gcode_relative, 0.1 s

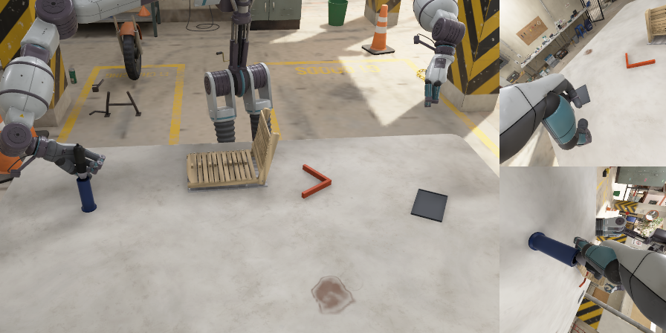R 412 -694 141, 67 59 -45, -73 65 -22, 0, tips 85 118 98, 32 75 106, 7 71 111. L 603 417 235, 0 0 -100, -71 70 0, 16, tips 24 -33 133, 26 -84 135, 9 -55 93. Base. Camera 1711 -814 966, -75 37 -54, 44 90 0

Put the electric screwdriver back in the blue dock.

T1 G91 G1 X0.2 Y-2.1 Z0.7
T1 M100 (index) -0.9 -2.9 -2.5
T1 M100 (middle) 0.2 -2.9 -3.4
T2 G91 G1 X0.0 Y0.0 Z0.0 A0.0 B0.0 C0.0 S15.7
